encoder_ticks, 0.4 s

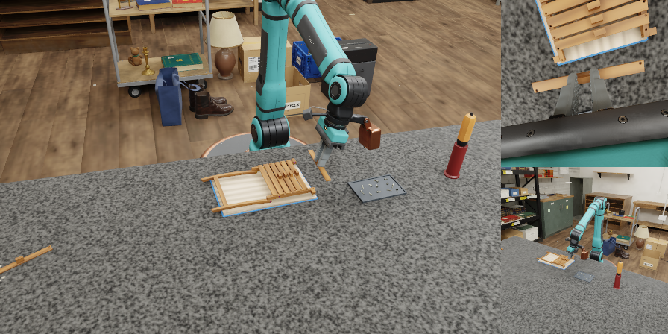R joints 13 -3 115 -16 70 -78, 570 -176 98, -8 -25 -97, -95 33 0, 17. Base. Camera 1378 -929 855, -69 43 -58, 53 85 0
2196,2011,3356,1870,2844,1157,17,0,0,2048

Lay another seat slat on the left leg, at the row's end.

2235,1984,3433,1855,2780,1105,0,0,0,2048
